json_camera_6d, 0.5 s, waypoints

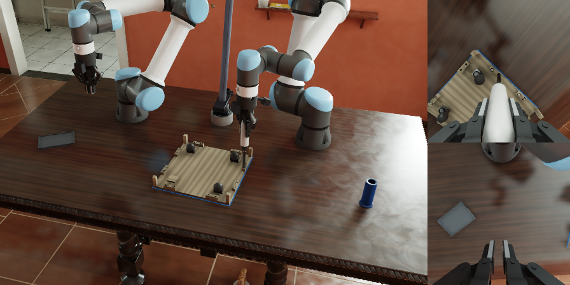R -483 -216 1741, -1 83 56, 94 20 -27, 11. L 115 -48 1638, -1 84 55, 43 50 -75, 29. Camera 1075, 1 -83 -56
{"right": {"position": [-0.483, -0.216, 1.741], "rotation": [0.337, -0.523, 0.783, 0.941, 0.196, -0.274], "gripper": 0.011}, "left": {"position": [0.115, -0.048, 1.638], "rotation": [0.904, -0.230, 0.361, 0.428, 0.498, -0.754], "gripper": 0.029}}

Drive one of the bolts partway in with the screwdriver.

{"right": {"position": [-0.483, -0.216, 1.741], "rotation": [0.337, -0.523, 0.783, 0.942, 0.196, -0.274], "gripper": 0.011}, "left": {"position": [0.116, -0.044, 1.642], "rotation": [0.899, -0.244, 0.363, 0.437, 0.511, -0.740], "gripper": 0.000}}
